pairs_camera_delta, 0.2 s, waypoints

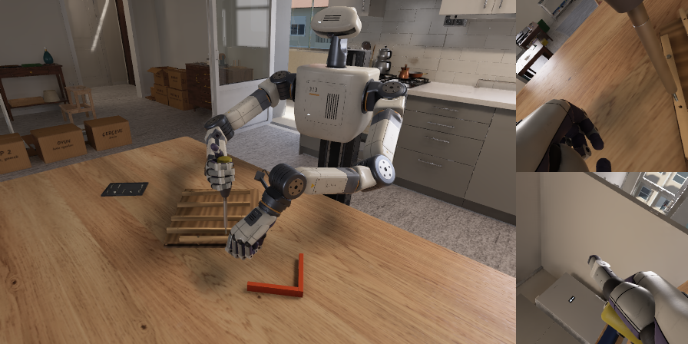R -42 -11 729, 78 3 -63, -63 12 -77, 0, tips 68 94 79, 21 54 91, 5 46 86, -11 43 82, -29 47 77. L -30 213 765, -1 90 43, 87 -20 45, 3, tips 17 -34 106, 18 -60 108, 7 -44 75, -10 -40 66, -21 -39 60. Base. Camera 564, 1 -90 -43

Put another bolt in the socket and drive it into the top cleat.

R: position x=+1 y=-2 z=+0 rotation rx=+0.0 ry=+0.3 rz=-0.3 thumb thumb_x=-3 thumb_y=+1 thumb_z=+2 index index_x=+1 index_y=-3 index_z=-5 middle middle_x=+0 middle_y=+0 middle_z=-6 ring ring_x=+0 ring_y=+0 ring_z=-5 little little_x=+0 little_y=-1 little_z=-2 | L: position x=+0 y=+0 z=+0 grip=-1 thumb thumb_x=+0 thumb_y=+1 thumb_z=+0 index index_x=+0 index_y=+0 index_z=-1 middle middle_x=+0 middle_y=+0 middle_z=+0 ring ring_x=+0 ring_y=+1 ring_z=-1 little little_x=+0 little_y=+0 little_z=+0 | base forward=+0 left=+0 turn_left=+0.0
